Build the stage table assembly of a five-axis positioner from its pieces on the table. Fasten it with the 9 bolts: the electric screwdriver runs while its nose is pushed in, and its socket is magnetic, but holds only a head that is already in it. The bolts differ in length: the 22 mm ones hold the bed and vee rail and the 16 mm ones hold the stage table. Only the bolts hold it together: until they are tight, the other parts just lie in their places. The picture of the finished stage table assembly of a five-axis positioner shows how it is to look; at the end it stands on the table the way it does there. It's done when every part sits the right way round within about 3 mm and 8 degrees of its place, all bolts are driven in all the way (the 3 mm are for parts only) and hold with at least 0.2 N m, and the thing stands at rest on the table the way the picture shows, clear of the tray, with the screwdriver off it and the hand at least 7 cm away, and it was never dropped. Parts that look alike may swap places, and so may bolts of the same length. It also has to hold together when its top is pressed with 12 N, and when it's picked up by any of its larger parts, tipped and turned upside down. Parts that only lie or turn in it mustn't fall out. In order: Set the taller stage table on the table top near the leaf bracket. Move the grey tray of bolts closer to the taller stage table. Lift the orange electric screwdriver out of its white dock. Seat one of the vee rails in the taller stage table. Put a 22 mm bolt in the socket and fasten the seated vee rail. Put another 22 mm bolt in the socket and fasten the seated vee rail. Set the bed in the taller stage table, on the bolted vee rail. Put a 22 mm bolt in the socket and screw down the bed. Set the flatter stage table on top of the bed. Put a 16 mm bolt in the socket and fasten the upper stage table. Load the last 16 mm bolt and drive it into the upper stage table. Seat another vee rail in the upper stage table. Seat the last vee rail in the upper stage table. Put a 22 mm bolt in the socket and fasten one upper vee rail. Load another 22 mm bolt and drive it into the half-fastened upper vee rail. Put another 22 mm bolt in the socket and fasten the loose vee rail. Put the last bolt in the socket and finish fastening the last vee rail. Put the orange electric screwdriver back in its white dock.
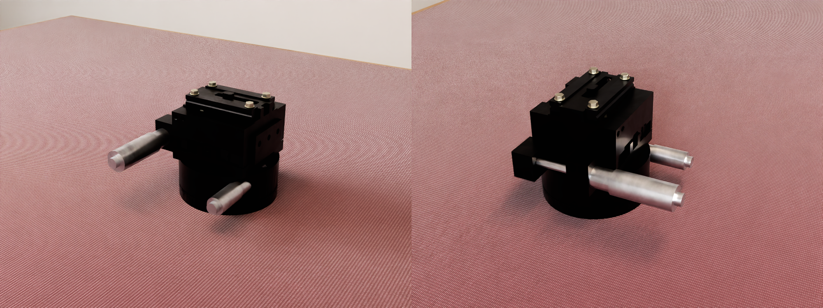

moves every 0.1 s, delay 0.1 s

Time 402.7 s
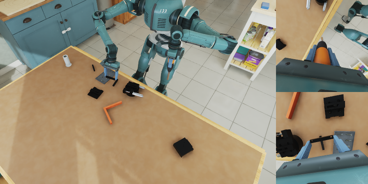C551 R455740475489597476408499538074e431671555 L551690456501600500531500595036e624654457

R550504491
R548504490
R542503492
R534501494500499500500
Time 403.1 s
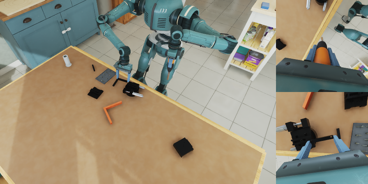C551 R477742471489596475407499538074e439673544 L551690456501600500531500595036e624654457

R526500496
R519500497
R513500499
R509500499
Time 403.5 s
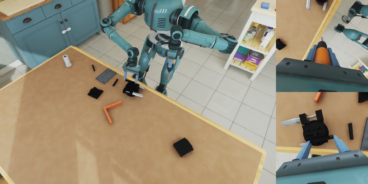C551 R490742468490596476407499537074e447674538 L551690456501600500531500595036e624654457

R506500500
R504500500
hold
hold
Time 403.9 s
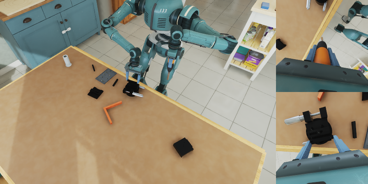C551 R492742468490596475407499537074e448675537 L551690456501600500531500595036e624654457

hold
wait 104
R501500499
R502501498
R502502497500499499500
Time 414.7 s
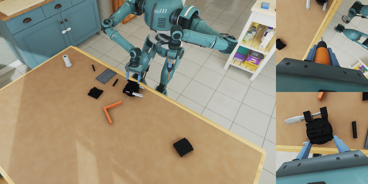C551 R493742468490596475407499537074e448675537 L551690456501600500531500595036e624654457

R502502497
R502501498
R501501498
hold
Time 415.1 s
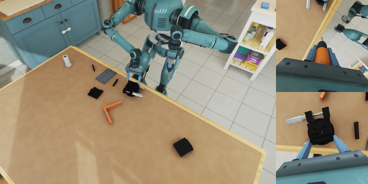C551 R493743467491596475407500536074e449675536 L551690456501600500531500595036e624654457

hold
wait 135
R500501500
R500505500
R500507500
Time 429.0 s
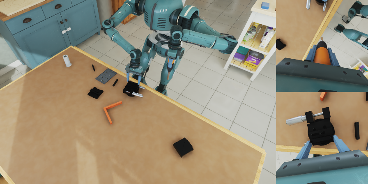C551 R493744467491596475407500536074e449676536 L551690456501600500531500595036e624654457

R500506500
R500504500
R500503500
R500503500
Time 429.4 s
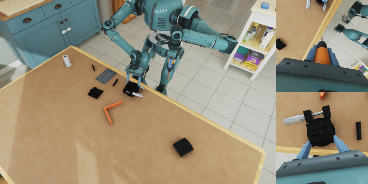C551 R493746467491596475407500536074e450677536 L551690456501600500531500595036e624654457

R500503500
hold
R501502500501500500500
hold
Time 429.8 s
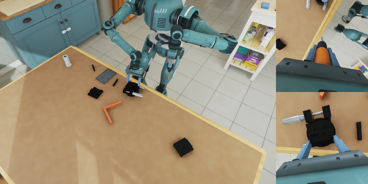C551 R493747466490596475407500536074e450677536 L551690457501600500531500595036e624654457

hold
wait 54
R500502501500500500514
hold
R500501500
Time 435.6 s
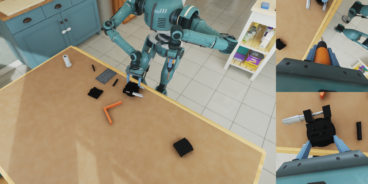C551 R493747467490596476407499536084e450678536 L551690456501600500531500595036e624654457

hold
R500497500
R500489500
R495483503500498500493
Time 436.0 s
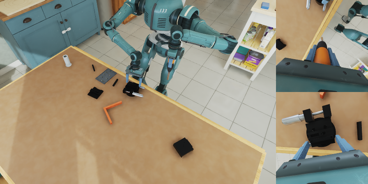C551 R493746466490597476407499536088e450677536 L551690456501600500531500595036e624654457

R485482508502493500500
R474486513503487501485
R465493517504481502500
R459499521505477502484
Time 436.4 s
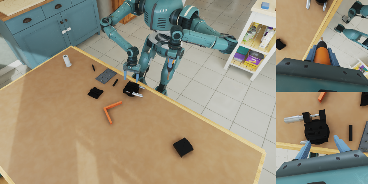C551 R487740470492597477403498526073e444673540 L551690456501600500531500595036e624654457

R456502525505476501500
R455502526505476501484
R453502525505476502500
R453501524505476501484
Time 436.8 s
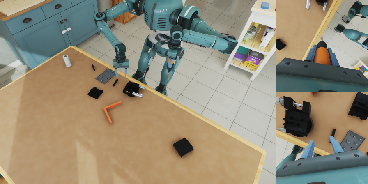C551 R468740480497598482401495491048e432670553 L551690456501600500531500595036e624654457

R453500523504476500500
R454500523504476500486e486492527
R456500522504475500500
R457503521504476500489
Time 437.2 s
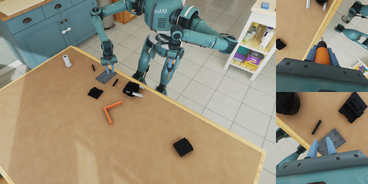C551 R446741491502599489413496452022e424667569 L551690457501600500531500595036e623655457

R459509521503478500500
R465517518503481500495
R478524511502488500500
R490527505501495500500
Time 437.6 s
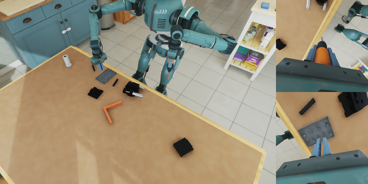C551 R430744499505600493429499429007e422668574 L551690457501600500531500595036e623655456

R496522502500498501500
R499515501
R501510501
R501507500
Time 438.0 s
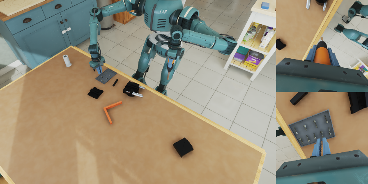C551 R428754500505600495433499426007e423672573 L551690456501600500531500595036e623655456

R500504500
R500502500
R500501500
hold
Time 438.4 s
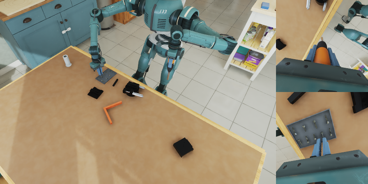C551 R428756500505600494433499426007e423674573 L551690456501600500531500595036e623655456

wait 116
R500501500
R501503497
R502506494
R502507494500499500500
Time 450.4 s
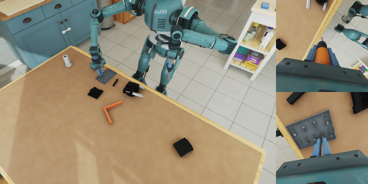C551 R428757499505600494433499426007e424674571 L551690456501600500531500595036e623655456

R502506496
R501505498
R500504499
R500503499
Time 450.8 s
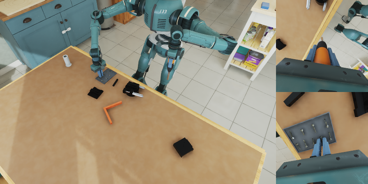C551 R429760498505600495434499425007e425676570 L551690456501600500531500595036e623655456

hold
hold
R500500500500500500493
hold
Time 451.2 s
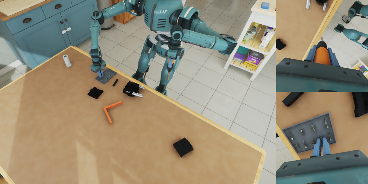C551 R429760498505600494434499425007e425676569 L551690456501600500531500595036e623655456

R501501501
hold
hold
hold
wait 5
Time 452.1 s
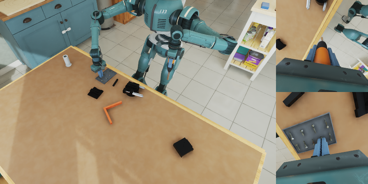C551 R429760498505600494434499425003e425676570 L551690456501600500531500595036e623655456

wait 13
R500498500 L496499501
R500491500 L482498505
R502483499498500498500 L468496510
R507476497492501492500 L457496514
R513473495485502485500 L451496516500499500500e450491484
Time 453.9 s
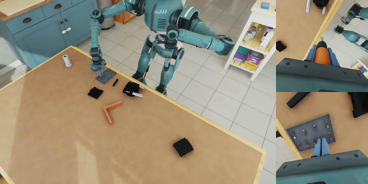C551 R430755497507599492434499425003e423674573 L541689459502600500531499595036e611654451

R520475492479502479500 L448496516
R525477491475501475500 L447495515
R526479491473501473500 L448496515
R525478491473502473500 L449495515500499501500
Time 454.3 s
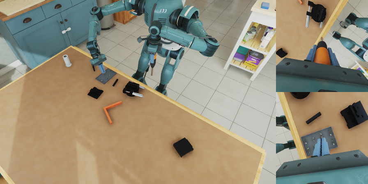C551 R439744494537584461431497427003e421679589 L518688466502600500531499595036e586650447

R524478491474502474500 L449495516
R524478490474502474500 L449495516
R525478490474501473500 L449495516
R525480490475501474500 L449495516
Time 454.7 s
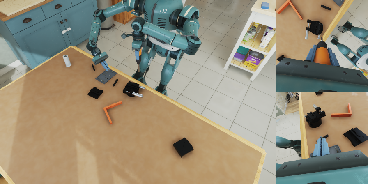C551 R448736491560550437428497430003e424688597 L499687472502600501530499595036e569649449

R523483490479501478500 L448495515499499501500
R520487490484501483500 L449495514
R515491490490500490500 L455496512
R512495491496500496500 L463497510
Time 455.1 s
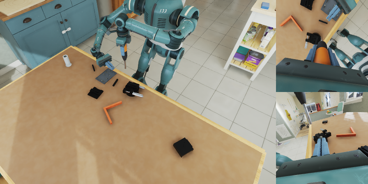C551 R459728486568505427427500432003e434705596 L474685479502600500529499596036e543646461

R509497493499500499500 L474499507
R506499496e499499497 L484502505
R504499497 L492504502
R503499498 L498505501
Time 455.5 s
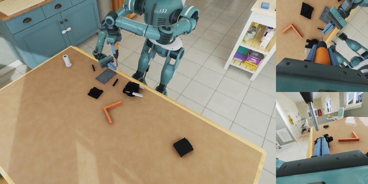C551 R462726483568502427427500432003e434705595 L464685482501600500529500596036e536645466

L500503500
L501502500
hold
hold
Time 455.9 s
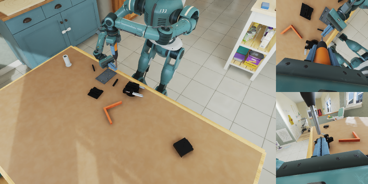C551 R462726483568502427427500432003e434705595 L463687483501600500529500596036e536647466

hold
hold
hold
hold
hold
hold
hold
hold
hold
hold
hold
hold
R500500500
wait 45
L498499500
L496499501
L495499502
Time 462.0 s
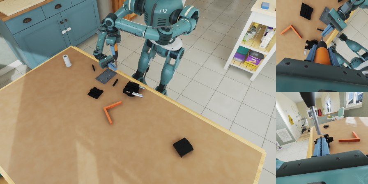C551 R462726483568502427427500432003e434705595 L463688482501600500529500596036e536647466

L495500503500499500500
L497500502
L499500501
L500501500
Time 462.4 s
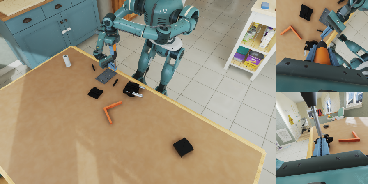C551 R462726483568502427427500432003e434705595 L461688483501600500528500596036e534647468

L500502500
L500501500
L500501500
R500499500 L500501500500492500500
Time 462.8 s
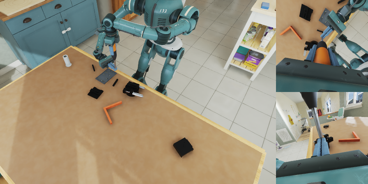C551 R462726483568502427427500432003e434705595 L461689483501600500528500596036e534647467

L501501500500476500500
L501500500500464500500
L501500501500461500500
L500500501500461500500
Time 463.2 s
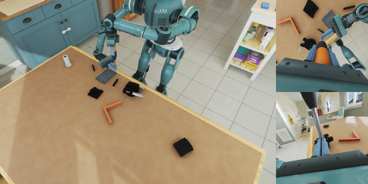C551 R462726483568503427427500432003e434705595 L461689483501600500497500600036e534647467

L499500501500461500500
L499500500500461500500
L499500500500461500500
L500501499500461501500
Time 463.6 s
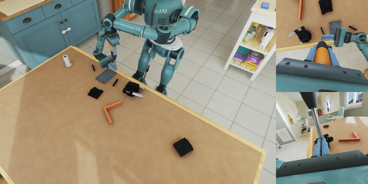C551 R462726483568503427427500432003e434705595 L461689483501600501442500581036e534646468

L500501499500461501500
L501500499500471501500
L500500500500491500500
L500500501500503500500
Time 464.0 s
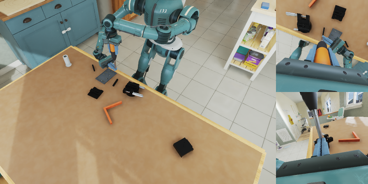C551 R462726483568503427427500432002e434705594 L461690483500600501408499540036e534646467

hold
L500500500
hold
hold
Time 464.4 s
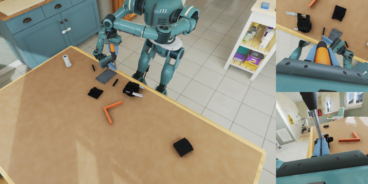C551 R462726483568503427427500432003e434705595 L461690483500600501410500543036e534646467

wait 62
R500500500500500500514
R500500500500500500510
hold
hold
